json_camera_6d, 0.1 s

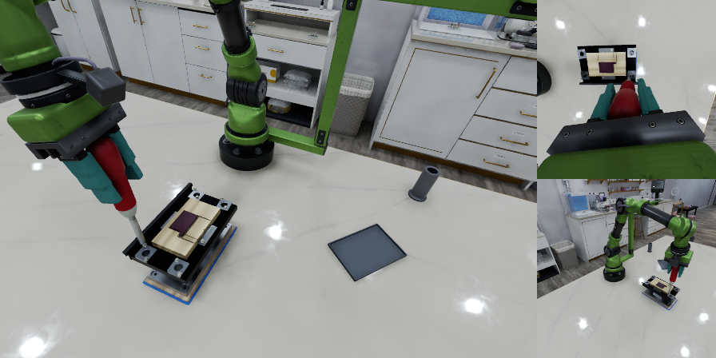R -203 5 357, 18 76 62, -22 65 -73, 38. Camera 500, 6 -74 -67
{"arm": {"position": [-0.203, 0.005, 0.357], "rotation": [0.959, 0.008, -0.283, -0.221, 0.646, -0.731], "gripper": 0.038}}

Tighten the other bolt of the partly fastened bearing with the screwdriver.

{"arm": {"position": [-0.204, 0.007, 0.359], "rotation": [0.959, 0.009, -0.282, -0.221, 0.646, -0.731], "gripper": 0.000}}
